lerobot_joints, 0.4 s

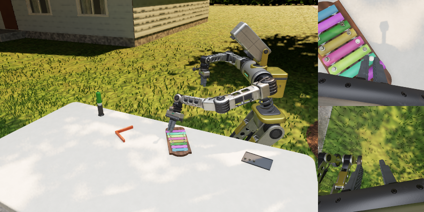R joints 84 80 -80 123 -89 94 25, 348 -330 153, 1 0 -100, 31 -95 0, 40. L joints 74 21 -83 60 -134 86 -88, 619 230 47, 29 42 -86, 78 -63 -4, 11. Torso joints 351. Base. Camera 605 1526 835, 6 -90 -43, -100 -6 -2
{"right_j1.pos": 84.2, "right_j2.pos": 79.5, "right_j3.pos": -80.0, "right_j4.pos": 122.5, "right_j5.pos": -88.8, "right_j6.pos": 93.9, "right_j7.pos": 25.2, "right_grip.pos": 36, "left_j1.pos": 73.6, "left_j2.pos": 20.7, "left_j3.pos": -83.3, "left_j4.pos": 59.8, "left_j5.pos": -134.1, "left_j6.pos": 86.1, "left_j7.pos": -87.8, "left_grip.pos": 10, "t1.pos": 350.9, "forward.pos": 0.0, "left.pos": 0.0, "turn_left.pos": 0.0}

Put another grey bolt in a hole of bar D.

{"right_j1.pos": 84.2, "right_j2.pos": 79.5, "right_j3.pos": -80.0, "right_j4.pos": 122.5, "right_j5.pos": -88.8, "right_j6.pos": 93.9, "right_j7.pos": 25.2, "right_grip.pos": 36, "left_j1.pos": 73.3, "left_j2.pos": 20.3, "left_j3.pos": -83.4, "left_j4.pos": 59.2, "left_j5.pos": -134.3, "left_j6.pos": 85.6, "left_j7.pos": -87.8, "left_grip.pos": 8, "t1.pos": 350.9, "forward.pos": 0.0, "left.pos": -0.1, "turn_left.pos": 0.0}
